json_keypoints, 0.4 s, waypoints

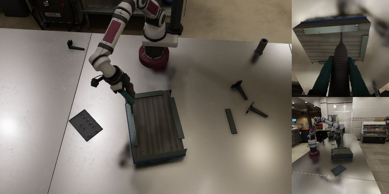R 424 -67 231, -3 40 -92, -100 -7 0, 32. Camera 981 36 1108, -54 -5 -84, -8 100 0
{"arm": {"points": [427.5, -115.3, 340.7, 450.1, -65.3, 230.9, 397.9, -68.9, 230.9]}}

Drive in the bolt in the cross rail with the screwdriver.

{"arm": {"points": [427.5, -115.3, 337.2, 434.2, -66.3, 227.4, 413.7, -67.7, 227.4]}}
